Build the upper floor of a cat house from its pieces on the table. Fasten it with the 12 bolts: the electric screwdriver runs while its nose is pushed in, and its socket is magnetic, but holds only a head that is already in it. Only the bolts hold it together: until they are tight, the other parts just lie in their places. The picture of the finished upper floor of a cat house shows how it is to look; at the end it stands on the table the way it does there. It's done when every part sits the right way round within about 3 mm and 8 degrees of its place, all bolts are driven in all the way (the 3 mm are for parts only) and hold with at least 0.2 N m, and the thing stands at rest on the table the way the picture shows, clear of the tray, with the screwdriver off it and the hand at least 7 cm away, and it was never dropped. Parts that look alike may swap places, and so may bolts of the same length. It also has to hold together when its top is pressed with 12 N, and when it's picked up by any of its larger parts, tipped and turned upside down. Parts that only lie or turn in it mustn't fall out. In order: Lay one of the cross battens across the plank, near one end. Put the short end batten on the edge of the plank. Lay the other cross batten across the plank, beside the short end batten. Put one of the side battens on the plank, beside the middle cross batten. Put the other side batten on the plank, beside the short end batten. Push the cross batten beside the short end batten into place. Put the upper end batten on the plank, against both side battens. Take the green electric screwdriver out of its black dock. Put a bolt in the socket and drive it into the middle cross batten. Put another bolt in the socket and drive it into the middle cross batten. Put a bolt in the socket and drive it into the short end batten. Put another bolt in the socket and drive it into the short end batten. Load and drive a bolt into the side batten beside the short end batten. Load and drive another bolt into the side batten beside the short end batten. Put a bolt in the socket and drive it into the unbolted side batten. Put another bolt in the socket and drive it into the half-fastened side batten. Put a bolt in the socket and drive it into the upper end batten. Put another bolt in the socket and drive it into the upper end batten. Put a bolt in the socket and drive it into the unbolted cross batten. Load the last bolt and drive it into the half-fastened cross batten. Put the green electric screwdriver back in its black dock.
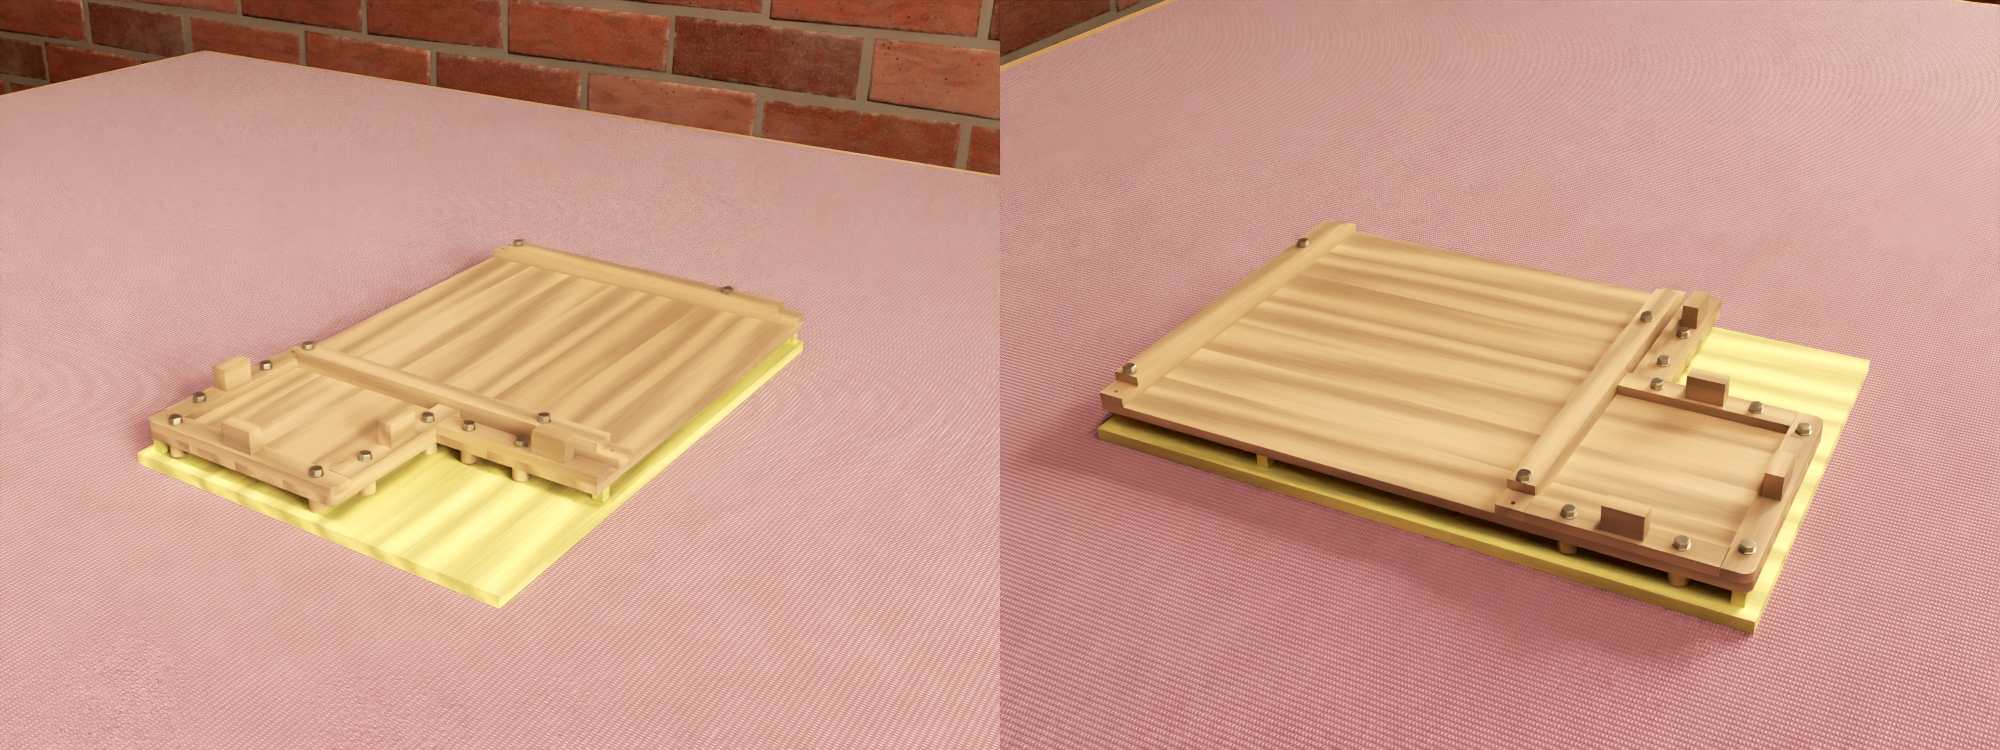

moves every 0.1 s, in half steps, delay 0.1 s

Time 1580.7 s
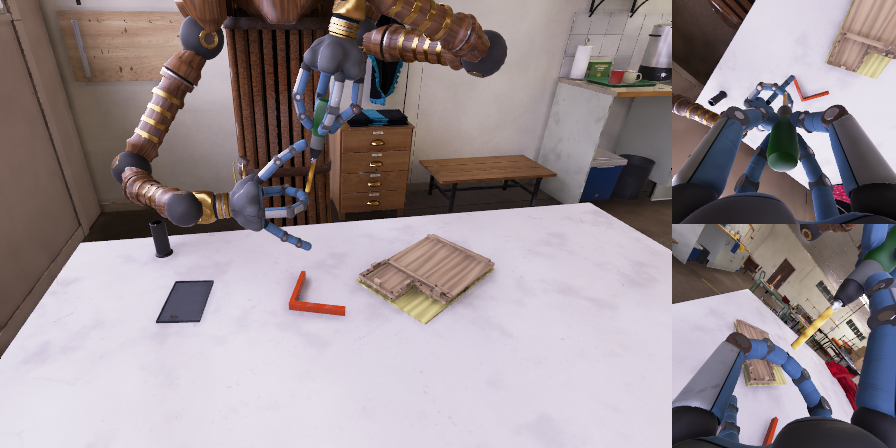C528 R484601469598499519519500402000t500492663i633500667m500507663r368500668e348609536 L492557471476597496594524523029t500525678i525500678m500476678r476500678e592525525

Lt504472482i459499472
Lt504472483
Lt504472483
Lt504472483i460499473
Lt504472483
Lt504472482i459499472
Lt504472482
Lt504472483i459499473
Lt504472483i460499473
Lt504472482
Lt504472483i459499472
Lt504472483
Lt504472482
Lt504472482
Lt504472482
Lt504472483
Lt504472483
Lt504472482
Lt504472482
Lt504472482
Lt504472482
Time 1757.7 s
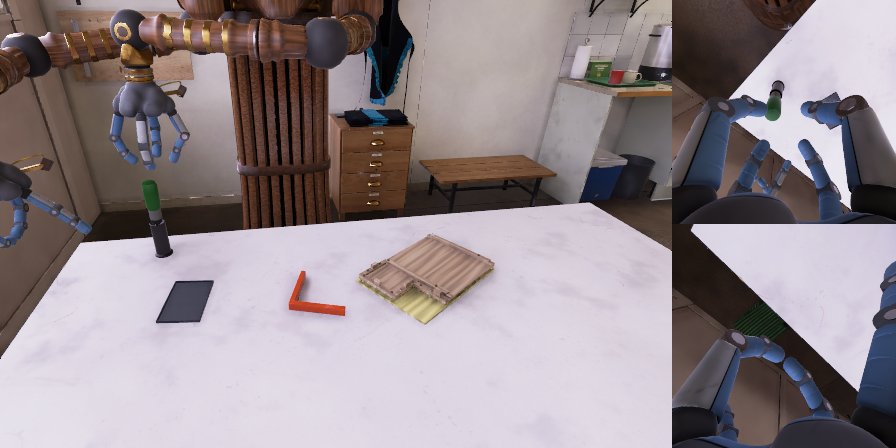C528 R326614438500600500519500402006t500487663i646500657m500512663r354500658e298530538 L390583489497600499597503522071t500546679i546500679m500455679r455501679e496518498

Re503504494 L597502484
L597506484e582504495
L601504485502500496500
L605490483
L605496485500502498500e589500509
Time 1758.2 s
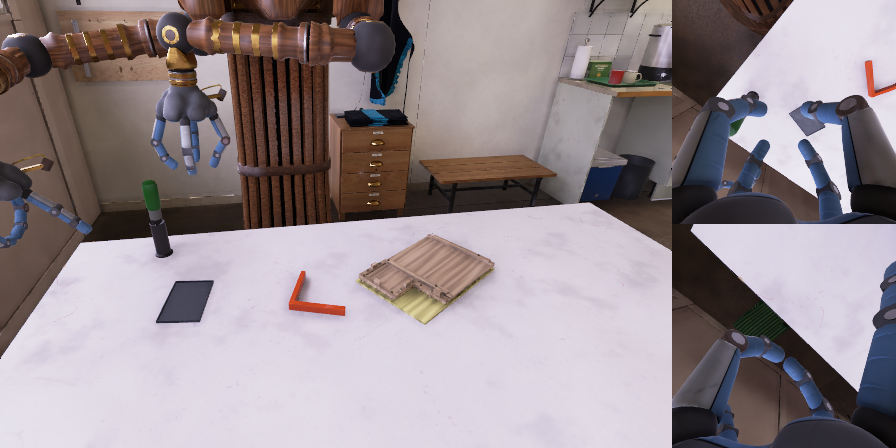C528 R326614438500600500519500402006t500487663i646500657m500512663r354500658e297530538 L417584485497600499598503522071t500546679i546500679m500455679r455501679e522519496

L603502487
L597500484
L593498482502500498500e572500516
L597498482
L603496483502502496500
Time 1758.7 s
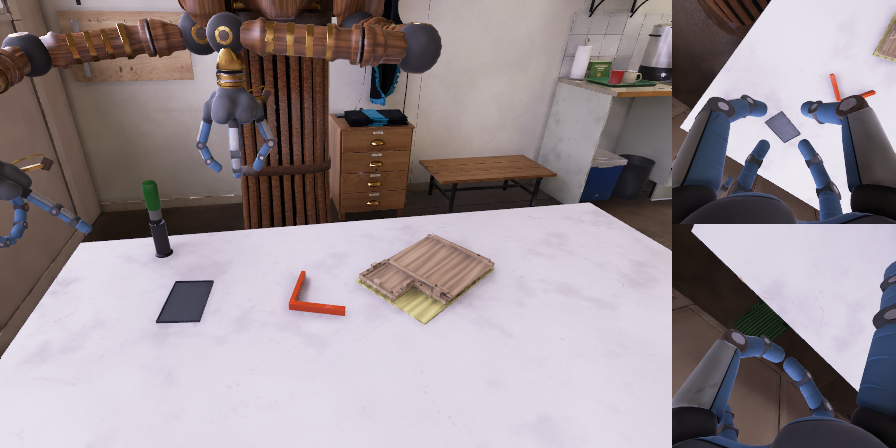C528 R326614438500600500519500402006t500487663i646500657m500512663r354500658e297531538 L444584480498600499598502521071t500546679i546500679m500455679r455501679e548519500

L601496485e575496528
L597498488
L595496486
L595496486e566498535
L589496488500500498500
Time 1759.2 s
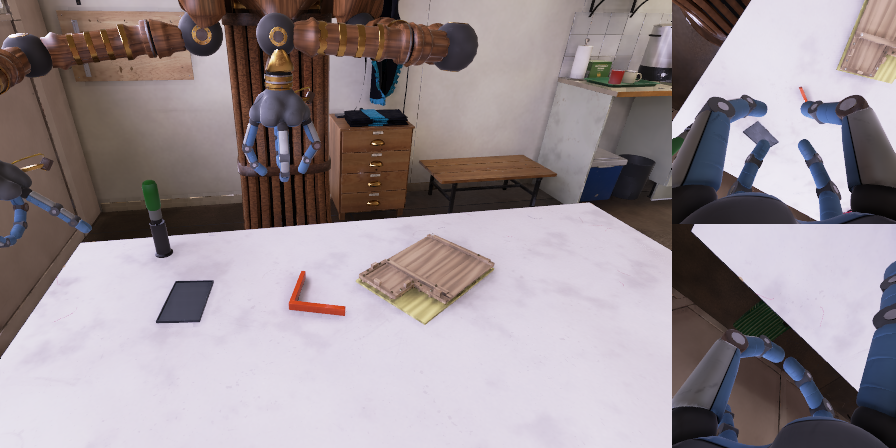C528 R326614438500600500519500402006t500487663i646500657m500512663r354500658e297531538 L472583475499600500598501520071t500546679i546500679m500455679r455501679e571520510

L580498492
L558500494500502498500
L536498494
L518498496
hold
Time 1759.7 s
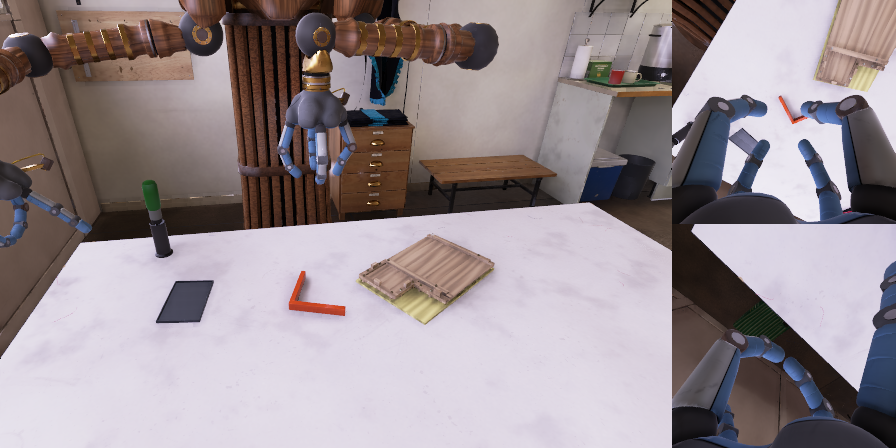C528 R326614438500600500519500402006t500487663i646500657m500512663r354500658e297531538 L490583472500600500598500519072t500546679i546500679m500455679r455501679e584520518

hold
hold
L502498504
hold
hold
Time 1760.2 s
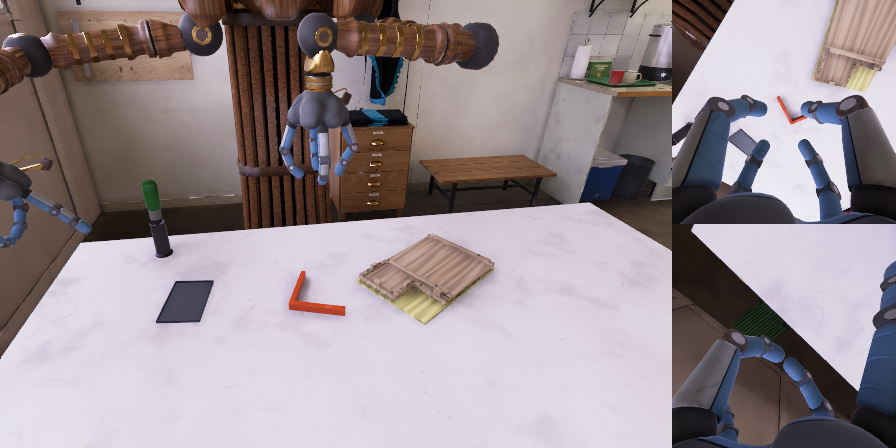C528 R326614438500600500519500402006t500487663i646500657m500512663r354500658e297531538 L491583471500600500598500519072t500546679i546500679m500455679r455501679e584520518

hold
hold
hold
hold
hold
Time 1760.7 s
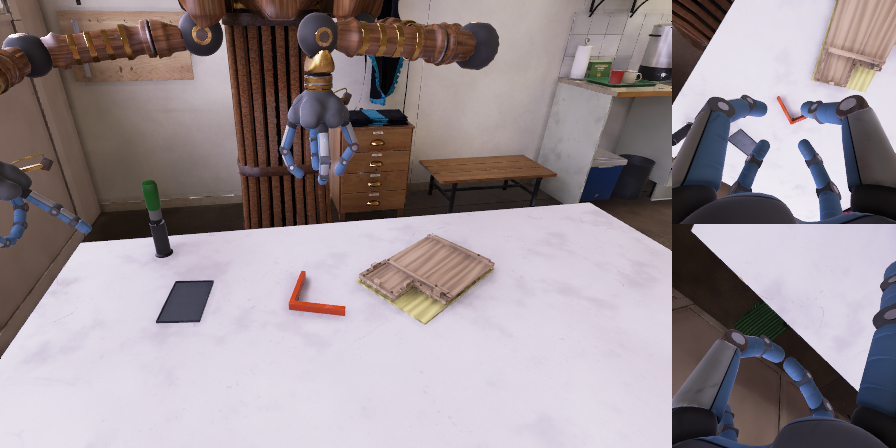C528 R326614438500600500519500402006t500487663i646500657m500512663r354500658e297531538 L491583471500600500598500519072t500546679i546500679m500455679r455501679e584520518

done
